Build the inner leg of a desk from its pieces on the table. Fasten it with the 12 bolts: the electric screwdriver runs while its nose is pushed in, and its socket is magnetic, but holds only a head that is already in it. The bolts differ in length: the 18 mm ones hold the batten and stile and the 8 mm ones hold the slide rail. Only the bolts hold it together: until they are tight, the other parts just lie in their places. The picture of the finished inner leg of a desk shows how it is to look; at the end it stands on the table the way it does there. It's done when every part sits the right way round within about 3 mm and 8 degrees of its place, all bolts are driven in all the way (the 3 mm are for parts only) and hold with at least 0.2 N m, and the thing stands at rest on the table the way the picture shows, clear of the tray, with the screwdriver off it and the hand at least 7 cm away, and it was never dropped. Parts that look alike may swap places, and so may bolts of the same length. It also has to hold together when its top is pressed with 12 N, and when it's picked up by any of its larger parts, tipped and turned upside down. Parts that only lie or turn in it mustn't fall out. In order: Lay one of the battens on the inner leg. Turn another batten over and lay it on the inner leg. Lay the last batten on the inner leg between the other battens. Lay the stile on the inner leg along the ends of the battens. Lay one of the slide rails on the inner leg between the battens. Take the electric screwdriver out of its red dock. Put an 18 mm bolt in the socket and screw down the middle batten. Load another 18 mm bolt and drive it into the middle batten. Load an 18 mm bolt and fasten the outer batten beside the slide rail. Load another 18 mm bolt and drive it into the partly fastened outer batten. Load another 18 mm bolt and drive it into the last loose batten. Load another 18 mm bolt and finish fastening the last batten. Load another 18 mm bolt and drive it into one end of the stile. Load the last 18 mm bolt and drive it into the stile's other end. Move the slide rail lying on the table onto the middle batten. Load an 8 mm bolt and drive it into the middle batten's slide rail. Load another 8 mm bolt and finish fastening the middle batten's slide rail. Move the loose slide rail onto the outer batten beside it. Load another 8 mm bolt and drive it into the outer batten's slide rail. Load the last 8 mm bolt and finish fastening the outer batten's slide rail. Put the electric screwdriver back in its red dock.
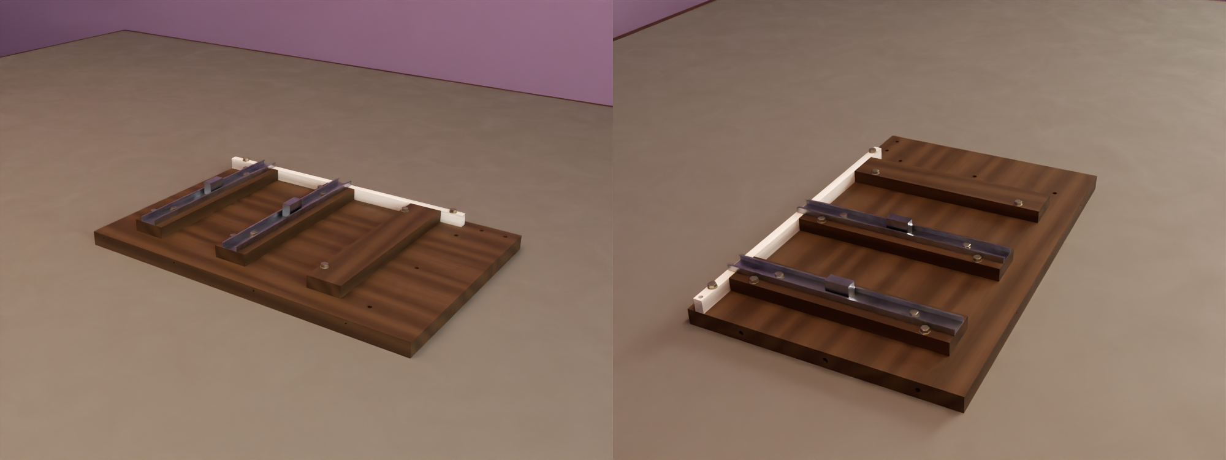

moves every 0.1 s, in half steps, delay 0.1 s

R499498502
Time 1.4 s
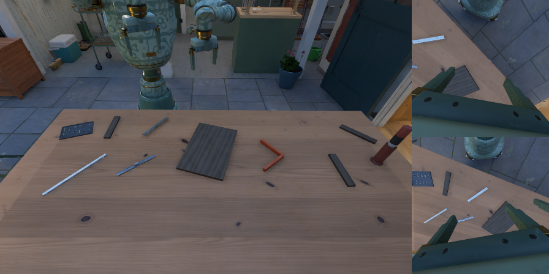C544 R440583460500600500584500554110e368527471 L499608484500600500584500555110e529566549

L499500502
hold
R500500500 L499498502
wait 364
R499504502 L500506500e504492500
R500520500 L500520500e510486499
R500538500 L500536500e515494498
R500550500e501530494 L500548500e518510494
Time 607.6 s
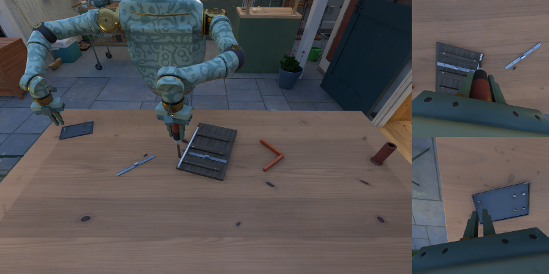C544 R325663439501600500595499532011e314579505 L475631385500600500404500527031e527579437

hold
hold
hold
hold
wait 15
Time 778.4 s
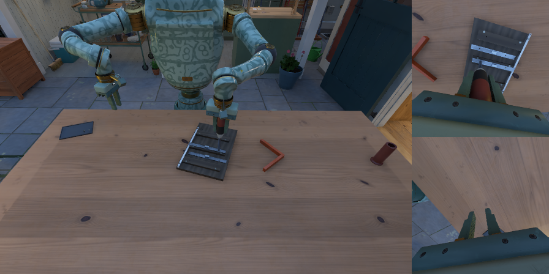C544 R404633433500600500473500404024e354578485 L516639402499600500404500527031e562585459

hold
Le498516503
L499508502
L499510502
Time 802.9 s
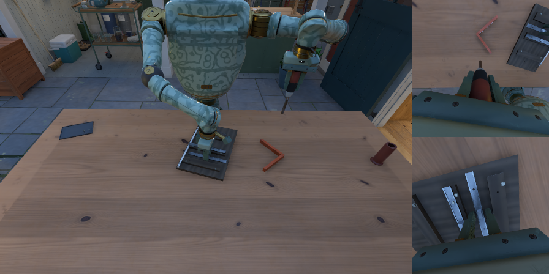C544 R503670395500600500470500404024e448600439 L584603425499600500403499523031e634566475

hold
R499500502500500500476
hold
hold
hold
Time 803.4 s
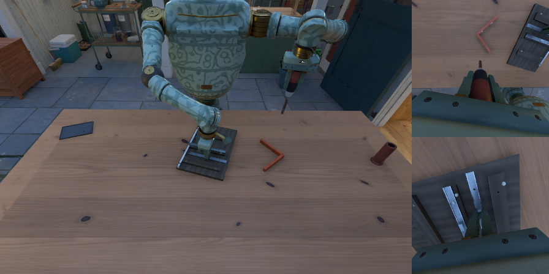C544 R503670395500600500470500404006e448600439 L584603425499600500403499523031e634566475

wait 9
R501494503
R499486502
R498472499
R495458497
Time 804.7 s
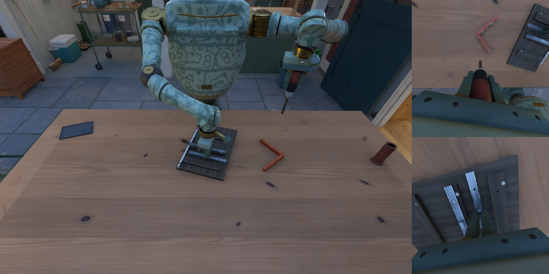C544 R503667395500600500470500404006e447598438 L584603425499600500403499523031e634566475

R488446493
R481448488
R480462487
R483478490
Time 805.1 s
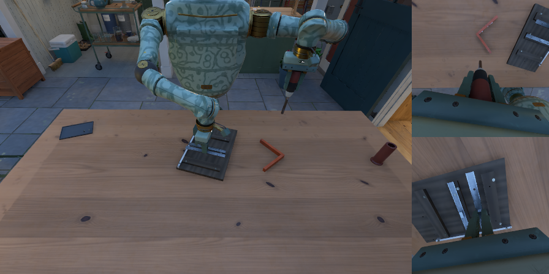C544 R500657392500600500471500404006e443592436 L584603425499600500403499523031e634566475

hold
R498496499
R500498500
hold
hold
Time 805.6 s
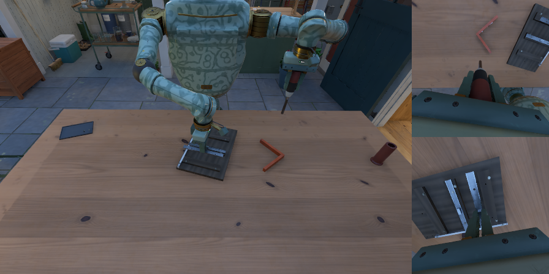C544 R499656391500600500470500404006e442592435 L584603425499600500403499523031e634566475

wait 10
R498502499
R496512491
R492522483
R490528478499500502500
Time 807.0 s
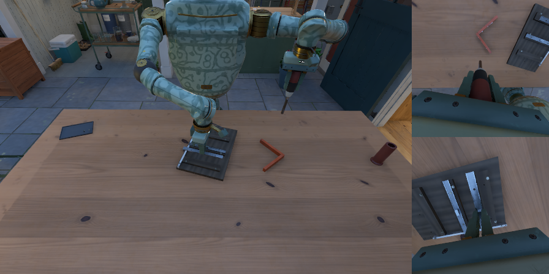C544 R498659389500600500470500404006e444593436 L584603425499600500403500523031e634566475

R491532476
R496532483
R498526492
R499516497
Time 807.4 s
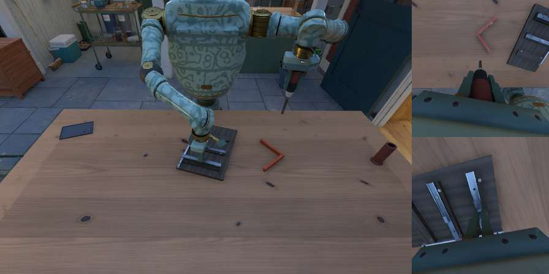C544 R497666386499600500471500404006e449595437 L584603425499600500403499523031e634566475

R498510499
hold
hold
hold
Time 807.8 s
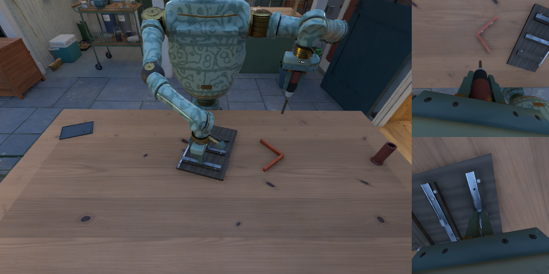C544 R497667385499600500471500404006e449596437 L584603425499600500403499523031e634566475

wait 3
R500500500
R500502500
hold
R499504502
hold
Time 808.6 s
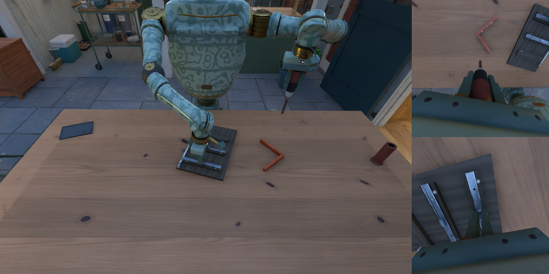C544 R497667385500600500471500404006e450596437 L584603425499600500403499523031e634566475

hold
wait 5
R500504500
hold
hold
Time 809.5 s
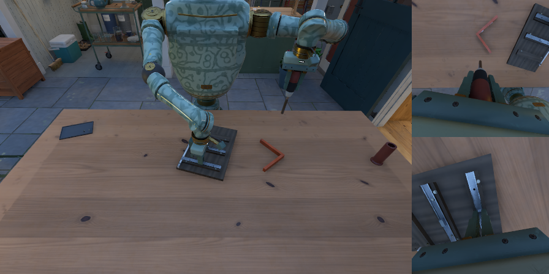C544 R497667385500600500471500404006e450596437 L584603425499600500403500523031e634566475

R498504499
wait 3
R500502500
hold
R500500500
hold
R500500500499500502514
hold
hold
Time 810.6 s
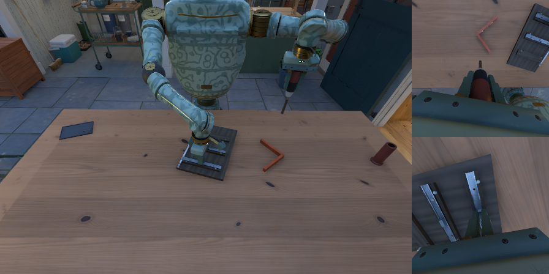C544 R497667385499600499471499404020e450596437 L584603425499600500403499523031e634566475

hold
R499494502
R499488502
R499476502500500500519
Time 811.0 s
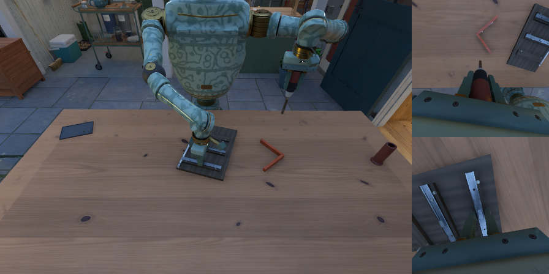C544 R497667385499600499471499404020e450595437 L584603425499600500403499523031e634566475

R499464502
R500456500501500498540
R500458500500500500540
R500470500502500501540
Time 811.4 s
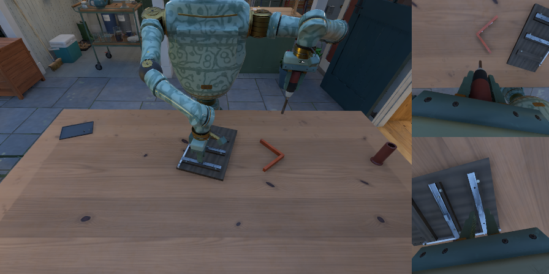C544 R497659385499600499471499404038e447591435 L584603425499600500403499523031e634566475

hold
hold
hold
R499498502
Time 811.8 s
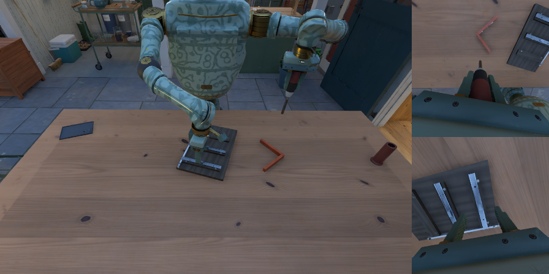C544 R497656385499600500471500404062e447590435 L584603425499600500403499523031e634566475

hold
R500498500
hold
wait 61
B499497500
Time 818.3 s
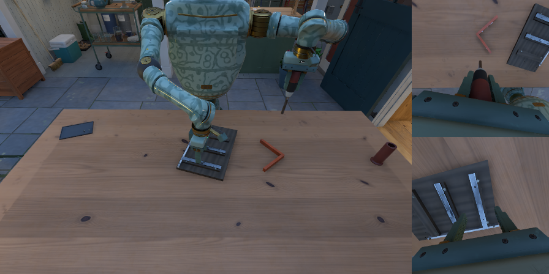C544 R497656385499600500471500404062e447590435 L584603425499600500403499523031e634566475

B497487500
B494474500
B491463500
B489456500
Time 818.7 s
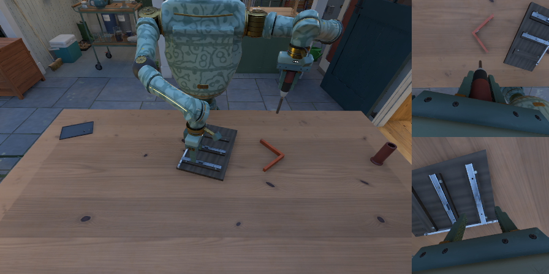C544 R487657387499600500471500404062e437590437 L574603427499600500403499523031e624566477

B489454500
B490458500
L502498501 B492466500
B494477500
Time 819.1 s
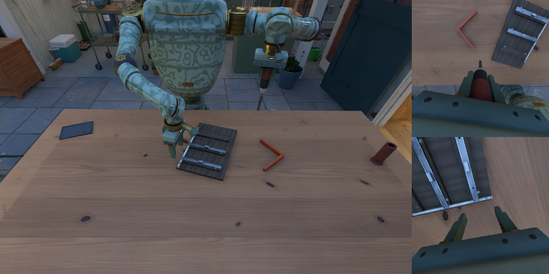C544 R469656391499600500471500404062e420590442 L556603432500600500403500523031e606566482

B497490500
hold
hold
hold
